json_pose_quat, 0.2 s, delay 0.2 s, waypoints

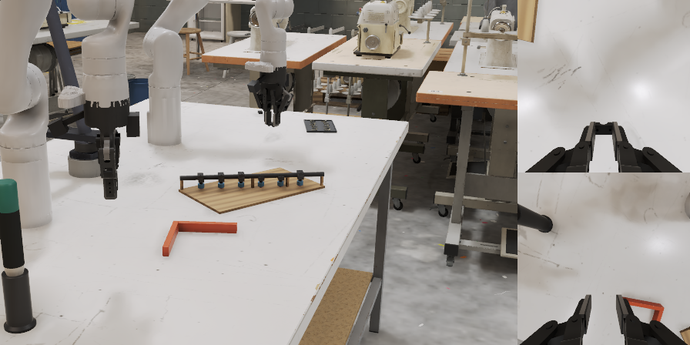R 349 -481 931, 0 -1 -100, -45 89 -1, 34. L 374 376 856, 0 0 -100, -93 37 0, 23. Camera 946 -1485 1326, -30 90 -31, 95 32 1
{"right": {"position": [0.349, -0.481, 0.931], "rotation": [0.001, -0.233, 0.972, -0.004], "gripper": 0.034}, "left": {"position": [0.374, 0.376, 0.856], "rotation": [0.001, -0.560, 0.829, 0.000], "gripper": 0.023}}

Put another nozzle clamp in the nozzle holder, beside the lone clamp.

{"right": {"rotation": [-0.001, -0.235, 0.972, -0.004]}, "left": {"position": [0.405, 0.293, 0.862], "rotation": [0.002, -0.478, 0.878, 0.002], "gripper": 0.012}}
